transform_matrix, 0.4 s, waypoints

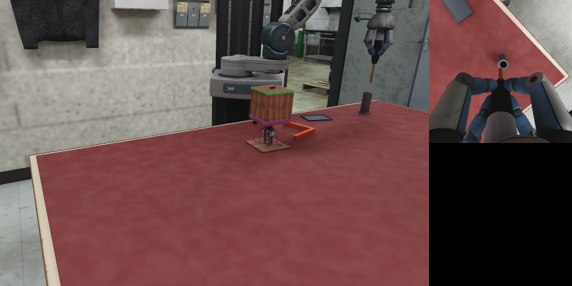R -45 608 1044, -1 1 -100, -54 84 1, 25, tips 0 -20 156, 21 0 156, 0 24 157, -22 0 156. Base. Camera 1516 47 1169, -93 -9 -36, -10 99 2
matrix: -0.842 -0.539 -0.007 -0.045 -0.539 0.842 0.006 0.608 0.002 0.009 -1.000 1.044; gripper: 0.025; thumb: 0.000 -0.020 0.156; index: 0.021 0.000 0.156; middle: 0.000 0.024 0.157; ring: -0.022 0.000 0.156
base: 0.000 0.000 0.000

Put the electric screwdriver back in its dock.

matrix: -0.842 -0.539 -0.007 -0.055 -0.539 0.842 0.006 0.609 0.002 0.009 -1.000 1.040; gripper: 0.011; thumb: 0.000 0.004 0.142; index: -0.015 0.000 0.131; middle: 0.000 -0.016 0.130; ring: 0.015 0.000 0.132
